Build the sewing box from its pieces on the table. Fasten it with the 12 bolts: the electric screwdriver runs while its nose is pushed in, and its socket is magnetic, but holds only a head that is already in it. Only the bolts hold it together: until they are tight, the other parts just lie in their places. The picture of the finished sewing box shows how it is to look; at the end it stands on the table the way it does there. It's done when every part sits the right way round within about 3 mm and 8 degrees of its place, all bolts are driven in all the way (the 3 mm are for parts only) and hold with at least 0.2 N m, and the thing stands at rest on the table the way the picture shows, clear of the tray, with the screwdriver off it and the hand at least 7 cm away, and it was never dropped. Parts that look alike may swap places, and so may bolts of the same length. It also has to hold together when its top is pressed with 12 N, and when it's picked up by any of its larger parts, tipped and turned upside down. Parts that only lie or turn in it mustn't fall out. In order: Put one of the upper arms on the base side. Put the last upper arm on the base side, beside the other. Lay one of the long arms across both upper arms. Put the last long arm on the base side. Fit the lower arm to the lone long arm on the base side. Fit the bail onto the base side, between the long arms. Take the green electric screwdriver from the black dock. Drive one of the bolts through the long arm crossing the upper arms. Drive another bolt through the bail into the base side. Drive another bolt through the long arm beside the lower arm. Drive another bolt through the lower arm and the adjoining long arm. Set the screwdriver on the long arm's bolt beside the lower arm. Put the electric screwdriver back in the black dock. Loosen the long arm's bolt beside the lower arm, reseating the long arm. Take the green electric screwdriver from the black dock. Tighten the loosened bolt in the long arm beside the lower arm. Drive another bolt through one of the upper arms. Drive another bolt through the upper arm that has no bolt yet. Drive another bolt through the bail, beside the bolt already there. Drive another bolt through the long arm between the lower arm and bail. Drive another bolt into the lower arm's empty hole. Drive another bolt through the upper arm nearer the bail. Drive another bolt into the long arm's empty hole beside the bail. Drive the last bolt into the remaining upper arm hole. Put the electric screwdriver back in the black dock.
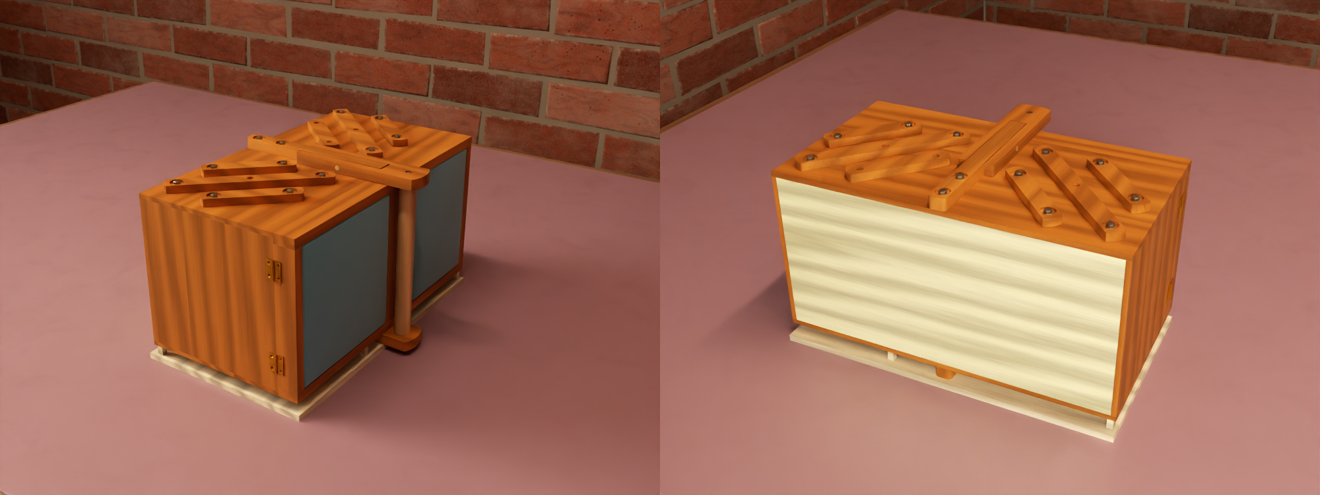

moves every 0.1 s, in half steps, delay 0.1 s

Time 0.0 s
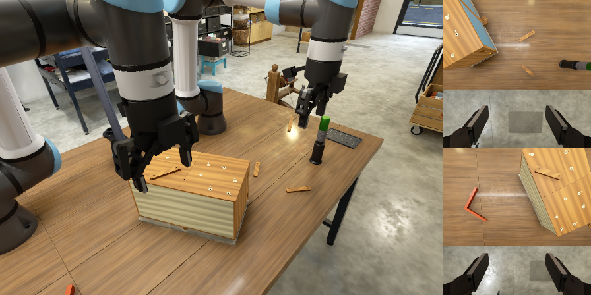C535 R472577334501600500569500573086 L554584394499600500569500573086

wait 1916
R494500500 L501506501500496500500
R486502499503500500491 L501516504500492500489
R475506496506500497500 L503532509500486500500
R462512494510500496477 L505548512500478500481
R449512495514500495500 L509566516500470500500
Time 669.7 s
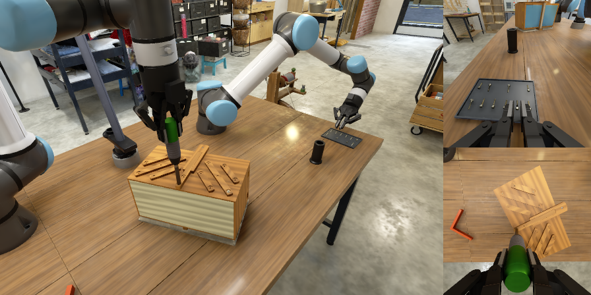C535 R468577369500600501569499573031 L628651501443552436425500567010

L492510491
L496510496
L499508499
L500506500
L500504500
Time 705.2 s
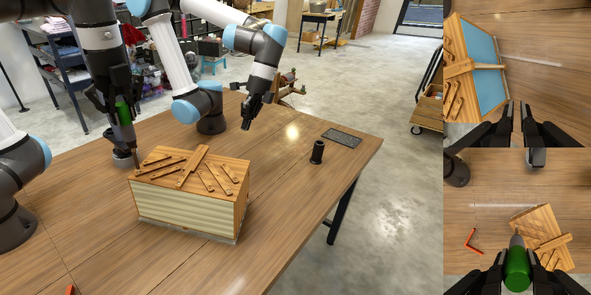C535 R439572380500600502569499573031 L519609433468592475545537581010

L575522545508482517500
L573522544508484517500
L573522544506484516500
L575522543506484516500
L576524541506484516500
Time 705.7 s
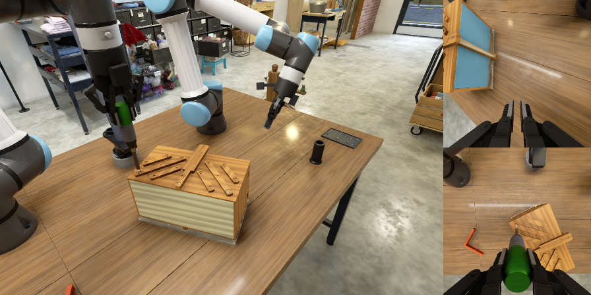C535 R439572380500600502569499573031 L537614444459587474526539588010

L573524544506482516500
L570524544506482516500
L570524544508484517500
L573524541506484516500
L575524540506484516500
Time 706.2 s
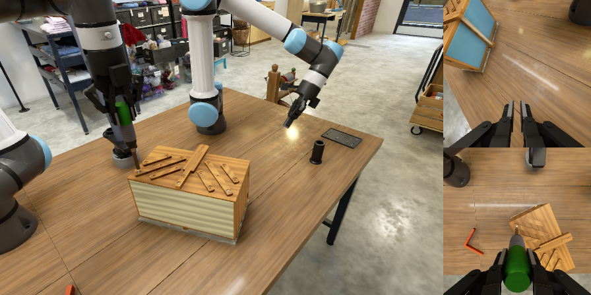C535 R439572380500600502569499573031 L557620456450582471505536593010

L575524540505484517500
L575524543505482517500
L573524544506482516500
L572524542506484516500
L572524542505484517500
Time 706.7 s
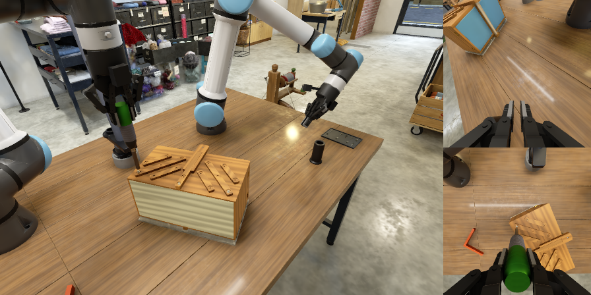C535 R439572380500600502569499573031 L578627467443575466484530594010

L575524543505482517500
L575524543505482517500
L576524544505482517500
L575526543505482517500
L575526543504484516500
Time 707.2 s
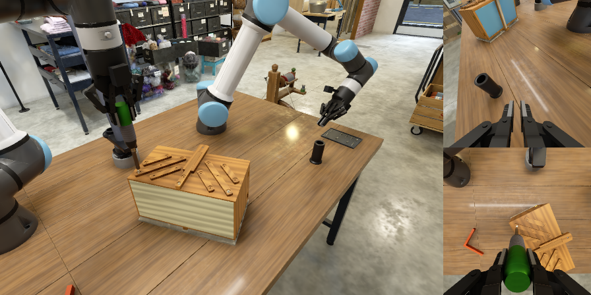C535 R439572380500600502569499573031 L599633479437567460465521591010

L575524545505484517500
L575522545505482517500
L573524544505482517500
L572524540504482516500
L568526535504484516500
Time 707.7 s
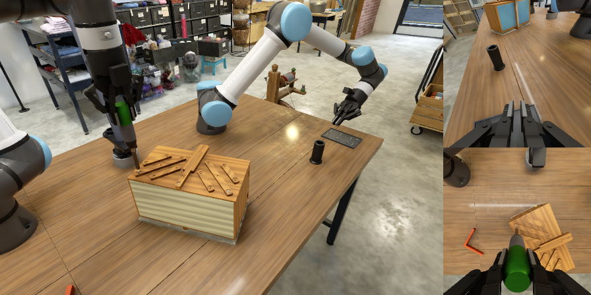C535 R439572380500600502569499573031 L622640493434558452446508584010

L554528526502486514500
L538530517502490511500
L522526509501494507500
L511522503500496503500
L503516500
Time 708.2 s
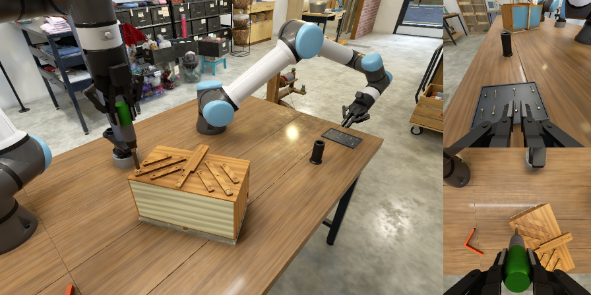C535 R439572380500600502569499573031 L633647498433553447438500579010

L499510499
L499504499
hold
hold
hold
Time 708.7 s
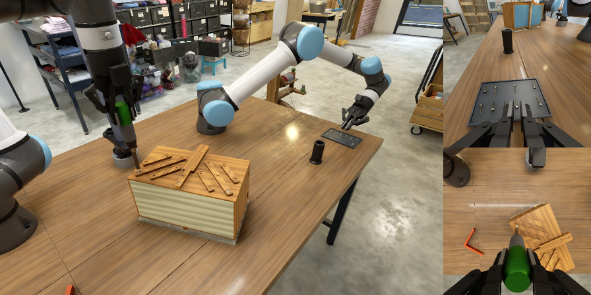C535 R439572380500600502569499573031 L633650498434552447437500578010

hold
hold
hold
hold
hold
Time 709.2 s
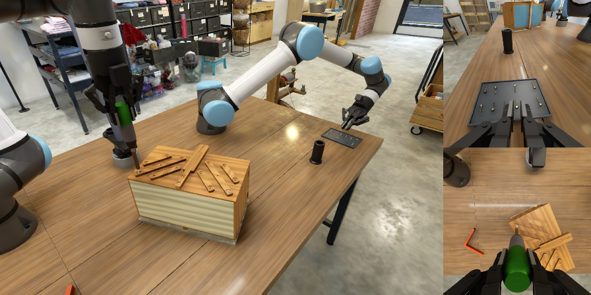C535 R439572380500600502569499573031 L633650498434553447437500578010

hold
hold
hold
hold
hold
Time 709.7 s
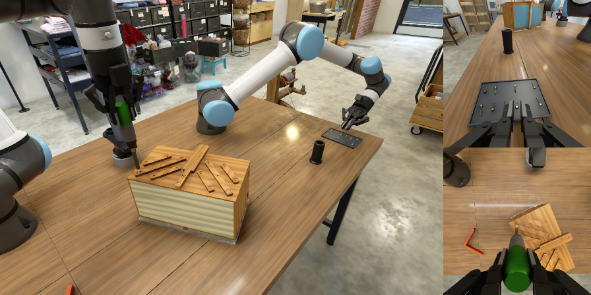C535 R439572380500600502569499573031 L633650498434553447437500578010

hold
hold
hold
hold
hold
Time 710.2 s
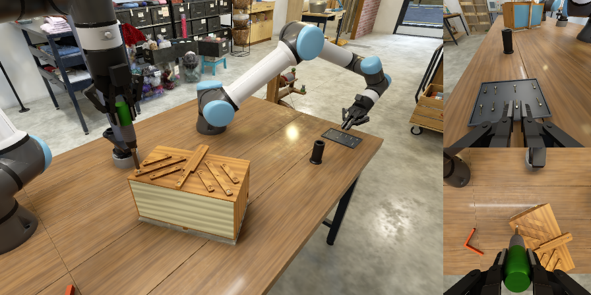C535 R439572380500600502569499573031 L633650498434553447437500578010

hold
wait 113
R500502503
R498504504
R497508506
R497510506
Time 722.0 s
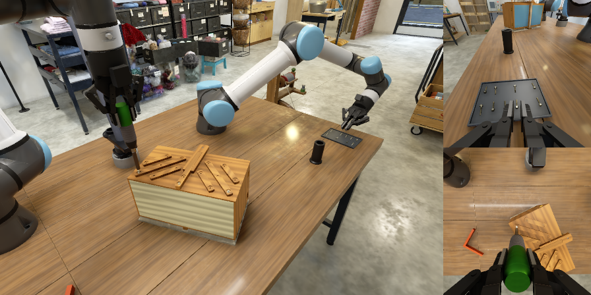C535 R439572380500600502569499573031 L633650498434553447437500578010

R497510506
R497508503
R499506501
R500506500
R500508500
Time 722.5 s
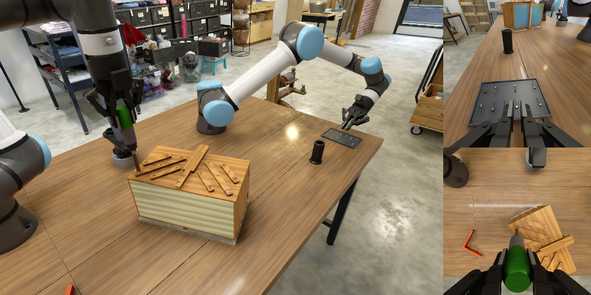C535 R438575382500600501569499573031 L633650498434553447437500578010

R500508500
R500510500
hold
R499508501
R500510503
